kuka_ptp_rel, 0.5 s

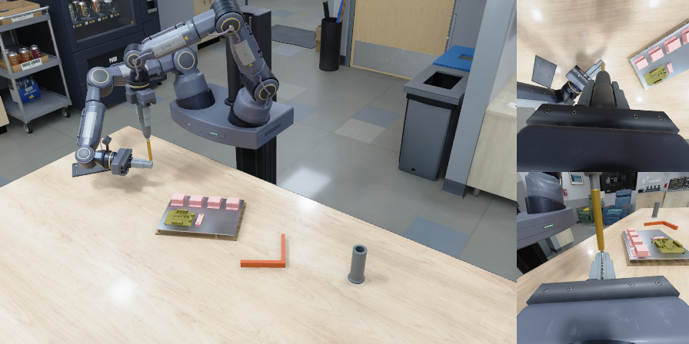R joints 21 85 31 61 14 86 54, 464 -2 99, -56 82 -12, 82 57 0, 2. L joints -24 37 11 87 -25 69 34, 460 7 276, 1 -1 -100, 18 98 -1, 31. Torso joints 533. Base. Camera 1390 1195 1007, -67 -51 -54, -60 80 -2

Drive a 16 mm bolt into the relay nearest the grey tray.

R: GRIP(0.3)
L: PTP_REL {A1 0.30, A2 0.61, A3 -0.31, A4 1.06, A5 -0.33, A6 -1.71, A7 0.19}
L: GRIP(0.0)
